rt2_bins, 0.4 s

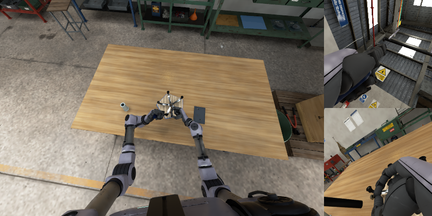R 469 -102 120, 28 89 -36, 95 -30 0, 0, tips 15 40 108, 21 51 109, 5 44 67, -12 42 60, -27 39 54. L 365 -31 300, -62 -71 34, -71 31 -63, 0, tips 66 -94 79, 21 -43 76, 5 -41 74, -11 -38 72, -28 -44 73. Base. Camera 215 -7 890, 36 -4 -93, -12 -99 0

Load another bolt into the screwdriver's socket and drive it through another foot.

0 126 130 127 120 149 160 255 128 128 128 128 128 128 128 128 128 128 128 128 128 128 128 128 128 128 128 128 128 255 128 128 128 128 128 128 128 128 128 128 128 128 128 128 128 128 128 128
